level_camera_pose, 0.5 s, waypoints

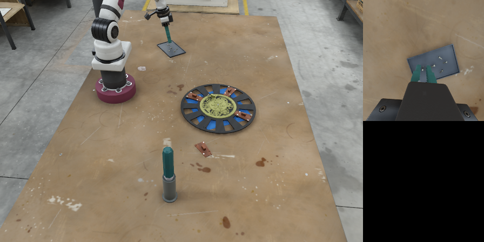R -62 763 1428, 19 98 2, 13 -1 -99, 15. Camera 1563, 0 69 72, 100 0 0
R484691607519598502513499401015

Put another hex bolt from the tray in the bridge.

R480695606518598502513500401012
